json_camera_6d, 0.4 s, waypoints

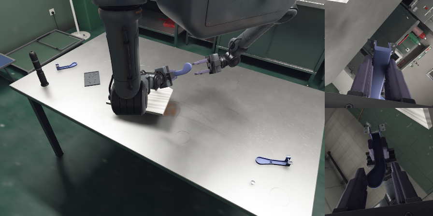R 172 -200 1189, -93 28 -24, 25 96 15, 40. L 53 -167 1175, 48 -25 84, -25 -96 -14, 23. Base. Camera 900, 1 -74 -68
{"right": {"position": [0.172, -0.200, 1.189], "rotation": [-0.268, -0.075, 0.960, 0.253, 0.956, 0.146], "gripper": 0.040}, "left": {"position": [0.053, -0.167, 1.175], "rotation": [-0.840, 0.146, 0.522, -0.252, -0.958, -0.138], "gripper": 0.023}, "base": [0.000, 0.000, 0.000]}

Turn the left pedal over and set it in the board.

{"right": {"position": [0.195, -0.215, 1.218], "rotation": [0.036, 0.119, 0.992, 0.398, 0.909, -0.124], "gripper": 0.040}, "left": {"position": [0.007, -0.148, 1.166], "rotation": [-0.888, -0.204, 0.413, 0.154, -0.976, -0.152], "gripper": 0.000}, "base": [0.000, 0.000, 0.000]}
